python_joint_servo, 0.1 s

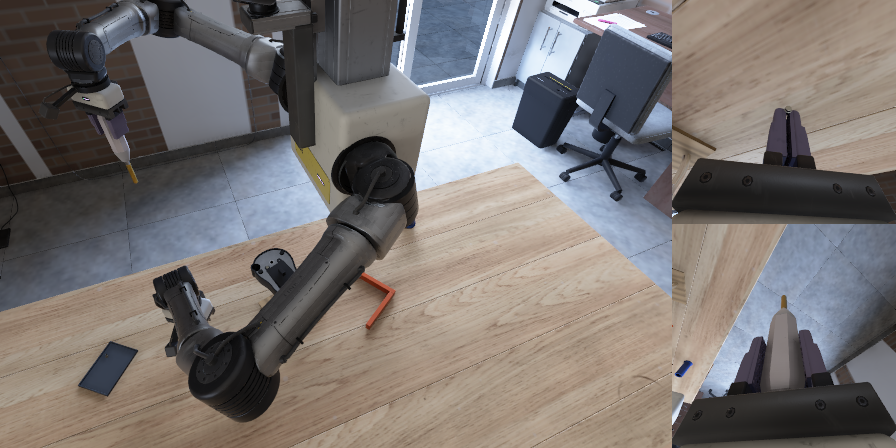R joints 109 51 -94 111 105 -96 16, 470 -240 1173, 0 0 -100, 70 -72 0, 34. L joints 74 29 -109 105 69 -68 -46, 431 97 813, -2 -2 -100, 79 -61 0, 2. Torso joints 362. Base. Camera 337 664 1701, -29 -61 -73, -91 41 2
right.servo_j([1.911, 0.893, -1.642, 1.944, 1.836, -1.674, 0.285])
right.gripper.move(0.034)
left.servo_j([1.287, 0.514, -1.900, 1.831, 1.210, -1.184, -0.799])
left.gripper.move(0.002)
torso.move(0.362)
base.move(0.000, 0.000, 0.000)

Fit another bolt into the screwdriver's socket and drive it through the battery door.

right.servo_j([1.913, 0.892, -1.641, 1.941, 1.838, -1.676, 0.283])
right.gripper.move(0.000)
left.servo_j([1.295, 0.489, -1.889, 1.861, 1.146, -1.320, -0.455])
left.gripper.move(0.003)
